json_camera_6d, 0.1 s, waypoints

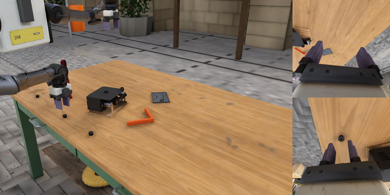R -416 37 1301, 1 92 39, 52 -34 78, 36. L -219 -448 1661, 2 92 39, 45 -36 82, 94. Base. Camera 1363, -2 -92 -39
{"right": {"position": [-0.416, 0.037, 1.301], "rotation": [-0.851, -0.195, 0.487, 0.524, -0.339, 0.781], "gripper": 0.036}, "left": {"position": [-0.219, -0.448, 1.661], "rotation": [-0.891, -0.163, 0.424, 0.454, -0.356, 0.817], "gripper": 0.094}, "base": [0.000, 0.000, 0.000]}

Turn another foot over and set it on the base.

{"right": {"position": [-0.414, 0.044, 1.302], "rotation": [-0.851, -0.195, 0.487, 0.524, -0.339, 0.781], "gripper": 0.036}, "left": {"position": [-0.219, -0.448, 1.661], "rotation": [-0.891, -0.163, 0.424, 0.454, -0.356, 0.817], "gripper": 0.094}, "base": [0.000, 0.000, 0.000]}
